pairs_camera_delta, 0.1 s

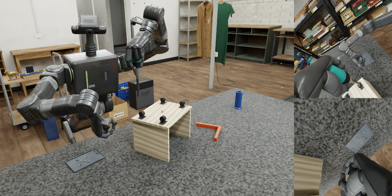R -142 132 989, 59 12 80, -49 84 24, 0, tips 18 39 106, 20 52 108, 7 44 66, -10 42 59, -21 41 53. L -46 -132 932, 4 93 36, 67 -29 68, 29, tips 14 -21 124, 23 -64 126, 6 -65 125, -10 -43 56, -22 -42 51. Base. Camera 600, -4 -93 -35

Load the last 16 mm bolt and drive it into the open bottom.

R: position x=+4 y=-19 z=-3 rotation rx=+13.3 ry=+8.9 rz=+10.2 thumb thumb_x=+0 thumb_y=+2 thumb_z=-1 index index_x=+0 index_y=-2 index_z=-1 middle middle_x=+0 middle_y=+0 middle_z=+0 ring ring_x=+0 ring_y=-1 ring_z=+0 little little_x=+0 little_y=+0 little_z=+0 | L: position x=-35 y=-2 z=-12 rotation rx=+0.4 ry=+6.1 rz=+2.3 grip=-15 thumb thumb_x=+2 thumb_y=-28 thumb_z=-8 index index_x=-1 index_y=+14 index_z=-5 middle middle_x=+0 middle_y=+13 middle_z=-5 ring ring_x=+0 ring_y=+0 ring_z=+0 little little_x=+0 little_y=+0 little_z=+0 | base forward=+0 left=+0 turn_left=+0.0
